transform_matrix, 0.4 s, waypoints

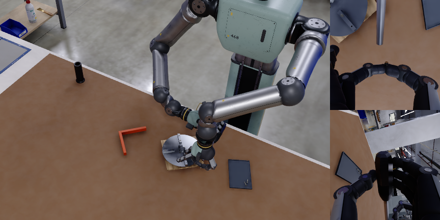R 384 18 154, 7 100 1, 16 -2 99, 23, tips 0 -22 145, 23 19 146, 0 19 146, -23 18 147. L 581 30 132, 0 0 -100, 3 100 0, 0, tips 0 9 129, 23 -84 142, 0 -5 130, -23 -93 137. Base. Camera 1499 333 1477, -61 -32 -73, -48 88 2
right matrix: -0.985 0.160 0.067 0.384 0.065 -0.016 0.998 0.018 0.161 0.987 0.006 0.154; gripper: 0.023; thumb: 0.000 -0.022 0.145; index: 0.023 0.019 0.146; middle: 0.000 0.019 0.146; ring: -0.023 0.018 0.147
left matrix: -1.000 0.029 0.005 0.581 0.029 1.000 0.003 0.030 -0.004 0.003 -1.000 0.132; gripper: 0.000; thumb: 0.000 0.009 0.129; index: 0.023 -0.084 0.142; middle: 0.000 -0.005 0.130; ring: -0.023 -0.093 0.137
base: 0.000 0.000 0.000

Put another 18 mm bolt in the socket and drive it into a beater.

right matrix: -0.998 -0.028 0.064 0.384 0.064 0.000 0.998 0.030 -0.028 1.000 0.002 0.135; gripper: 0.008; thumb: 0.000 0.005 0.133; index: 0.023 0.005 0.141; middle: 0.000 0.005 0.141; ring: -0.023 0.004 0.142
left matrix: -1.000 0.029 0.004 0.581 0.029 1.000 0.003 0.031 -0.004 0.003 -1.000 0.131; thumb: 0.000 0.006 0.127; middle: 0.000 -0.001 0.128
